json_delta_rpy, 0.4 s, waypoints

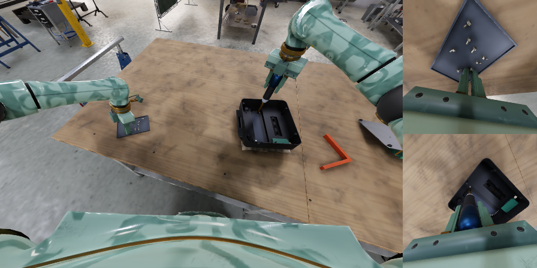R 613 -254 181, 1 0 -100, -62 -79 -1, 35. L 489 359 17, -20 20 -96, -71 -70 0, 8. Base. Head 3 58. Camera 162 3 531, 53 2 -85, 5 -100 0

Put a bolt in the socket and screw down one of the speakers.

{"right": {"position": {"x": -0.4, "y": -0.7, "z": -6.6}, "rotation": {"roll": -0.3, "pitch": 0.5, "yaw": 0.0}, "grip": 0.23}, "left": {"position": {"x": 0.4, "y": 0.4, "z": -1.6}, "rotation": {"roll": 0.0, "pitch": -0.1, "yaw": 0.0}, "grip": 0.04}, "base": {"forward": 0.0, "left": 0.2, "turn_left": 0.0}}
